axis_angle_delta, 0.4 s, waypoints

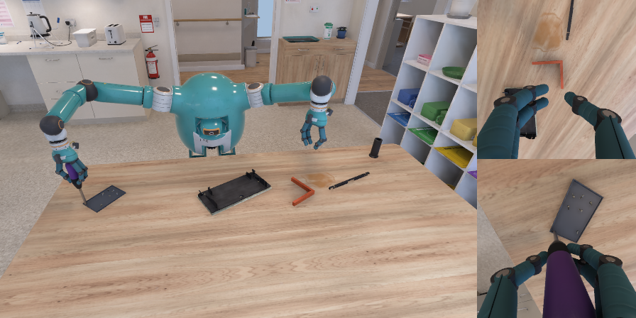R 465 -567 897, 7 6 -100, 21 98 7, 24, tips 0 -19 143, 12 23 146, -12 21 146. L 522 379 1023, 0 0 -100, 91 41 0, 24, tips 0 21 145, 12 -20 147, -12 -20 147. Base. Camera 1442 -44 1586, -83 12 -55, 14 99 0

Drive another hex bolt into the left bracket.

right position: 0.8 2.4 1.5; rotation: -0.64 0.31 0.70 12.8; gripper: 0.9; thumb: 0.0 2.6 -1.3; index: 0.0 -2.6 -1.0; middle: 0.0 -2.2 -1.0
left position: 0.0 0.1 0.1; gripper: 2.4; thumb: 0.0 0.1 0.0; index: 0.0 0.0 0.0; middle: 0.0 -0.1 0.0
base: 0.0 0.0 0.0
